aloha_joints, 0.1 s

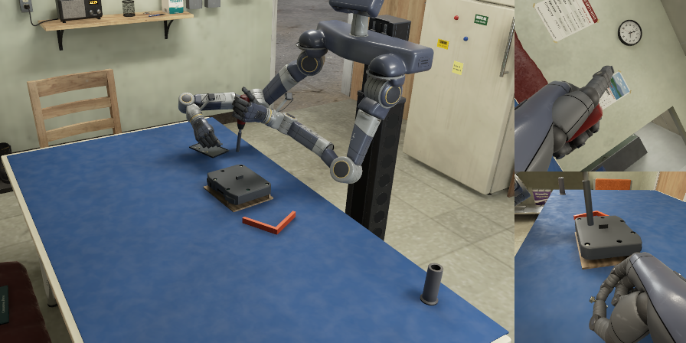R joints 43 51 -37 46 84 -111 -60, 464 -269 829, -47 39 -79, 44 88 17, 0, tips 18 40 106, 19 52 108, 7 44 68, -10 41 60, -21 40 55. L joints -4 28 -67 93 95 59 3, 480 -139 1085, 55 -74 38, -73 -65 -21, 0, tips 69 -94 79, 21 -46 90, 5 -35 79, -11 -30 65, -27 -39 72. Torso joints 530. Base. Camera 1361 1496 1728, -46 -76 -45, -86 51 2
[-0.061, 0.496, -1.165, 1.624, 1.661, 1.022, 0.053, 0.00, 0.069, -0.094, 0.079, 0.021, -0.046, 0.090, 0.005, -0.035, 0.079, -0.011, -0.030, 0.065, -0.027, -0.039, 0.072, 0.759, 0.882, -0.649, 0.808, 1.460, -1.943, -1.045, 0.00, 0.018, 0.040, 0.106, 0.019, 0.052, 0.108, 0.007, 0.044, 0.068, -0.010, 0.041, 0.060, -0.021, 0.040, 0.055, 0.530, 0.000, 0.000, 0.000]

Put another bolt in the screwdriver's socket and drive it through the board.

[-0.019, 0.490, -1.183, 1.641, 1.650, 0.956, 0.102, 0.00, 0.065, -0.095, 0.080, 0.022, -0.045, 0.085, 0.005, -0.037, 0.073, -0.011, -0.032, 0.061, -0.028, -0.039, 0.070, 0.735, 0.854, -0.615, 0.785, 1.495, -1.925, -0.935, 0.00, 0.019, 0.052, 0.099, 0.022, 0.038, 0.098, 0.007, 0.044, 0.067, -0.010, 0.042, 0.060, -0.021, 0.040, 0.054, 0.530, 0.000, 0.000, 0.000]
